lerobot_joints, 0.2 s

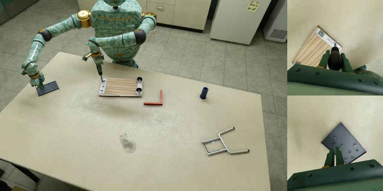R joints 83 64 -79 68 -124 96 61, 538 -523 801, 0 1 -100, -100 -4 0, 7. L joints 113 -6 -99 85 131 -98 59, 437 -105 916, 1 0 -100, -87 -49 -1, 34. Torso joints 233. Base. Camera 1477 246 1854, -65 -2 -76, -4 100 1
{"right_j1.pos": 82.5, "right_j2.pos": 64.5, "right_j3.pos": -78.6, "right_j4.pos": 67.9, "right_j5.pos": -124.0, "right_j6.pos": 96.1, "right_j7.pos": 61.4, "right_grip.pos": 6, "left_j1.pos": 113.3, "left_j2.pos": -6.1, "left_j3.pos": -98.7, "left_j4.pos": 84.8, "left_j5.pos": 130.9, "left_j6.pos": -97.9, "left_j7.pos": 58.8, "left_grip.pos": 31, "t1.pos": 232.8, "forward.pos": 0.0, "left.pos": 0.0, "turn_left.pos": 0.0}

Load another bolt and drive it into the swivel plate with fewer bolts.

{"right_j1.pos": 82.2, "right_j2.pos": 64.2, "right_j3.pos": -78.5, "right_j4.pos": 67.5, "right_j5.pos": -123.9, "right_j6.pos": 95.7, "right_j7.pos": 61.5, "right_grip.pos": 8, "left_j1.pos": 113.2, "left_j2.pos": -6.0, "left_j3.pos": -98.5, "left_j4.pos": 84.8, "left_j5.pos": 131.0, "left_j6.pos": -97.8, "left_j7.pos": 58.7, "left_grip.pos": 22, "t1.pos": 232.8, "forward.pos": 0.0, "left.pos": 0.0, "turn_left.pos": 0.0}
